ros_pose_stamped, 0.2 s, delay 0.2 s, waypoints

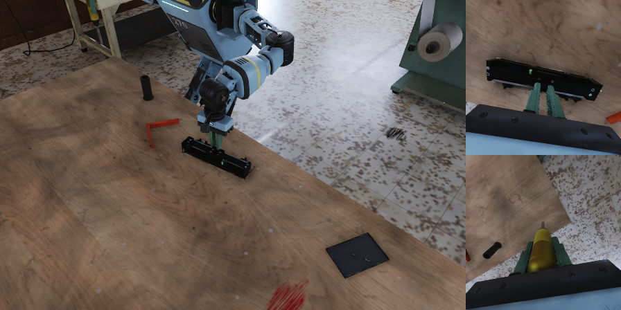R 398 -290 303, 0 0 -100, -35 -94 0, 35. L 487 560 88, 0 0 -100, 20 -98 0, 14. Base. Camera 1102 1216 879, -53 -50 -68, -69 73 1
right_pose: {position: {x: 0.3976, y: -0.2898, z: 0.3030}, orientation: {x: -0.984, y: 0.176, z: 0.000, w: 0.001}}
right_gripper: {position: 0.0346}
left_pose: {position: {x: 0.4874, y: 0.5602, z: 0.0884}, orientation: {x: -0.995, y: -0.100, z: 0.000, w: 0.001}}
left_gripper: {position: 0.0138}
base: {forward: 0.0000, left: 0.0000, turn_left: 0.000}

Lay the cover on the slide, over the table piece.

right_pose: {position: {x: 0.3979, y: -0.2896, z: 0.3036}, orientation: {x: -0.984, y: 0.176, z: 0.000, w: 0.001}}
right_gripper: {position: 0.0251}
left_pose: {position: {x: 0.4874, y: 0.5602, z: 0.0917}, orientation: {x: -0.995, y: -0.104, z: 0.000, w: 0.001}}
base: {forward: 0.0000, left: -0.0003, turn_left: 0.000}
